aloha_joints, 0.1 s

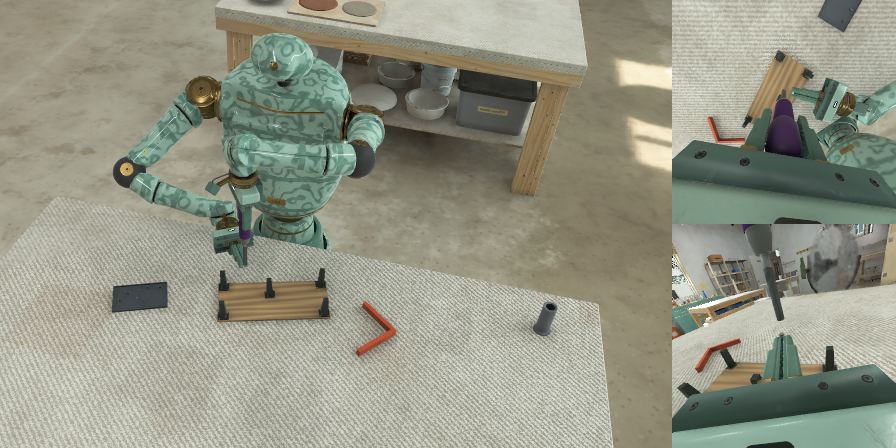R joints 70 35 -106 120 115 70 85, 493 -1 131, 82 57 -4, 57 -82 0, 2. L joints 117 10 -86 77 -119 124 -30, 522 16 310, 0 -1 -100, -82 -57 0, 35. Torso joints 256. Base. Camera 1794 445 1441, -76 -12 -65, -21 98 7
[2.046, 0.180, -1.506, 1.338, -2.079, 2.160, -0.525, 0.32, 1.216, 0.602, -1.842, 2.093, 2.008, 1.224, 1.477, 0.01, 0.256, 0.000, 0.000, 0.000]

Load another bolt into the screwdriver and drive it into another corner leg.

[2.048, 0.180, -1.505, 1.338, -2.079, 2.161, -0.525, 0.23, 1.227, 0.589, -1.835, 2.073, 2.030, 1.209, 1.485, 0.00, 0.256, 0.000, 0.000, 0.000]
